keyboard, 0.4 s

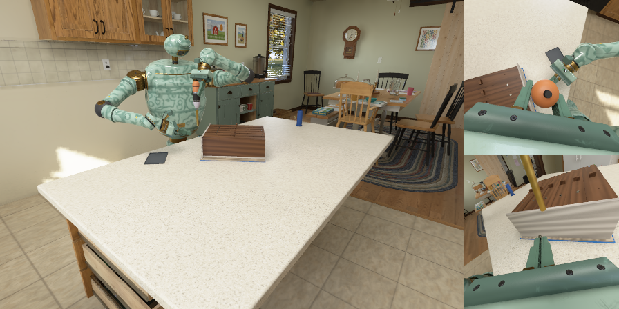R -232 380 1351, 87 37 32, 31 10 -95, 2. L -184 169 1344, -29 85 -44, -83 1 56, 35. Base. Camera 1240, 0 35 94, 100 0 0

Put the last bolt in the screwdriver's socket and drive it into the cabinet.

R> d3 r5 k3 q2 l4 z2 L> a27 f14 w10 e6 x35
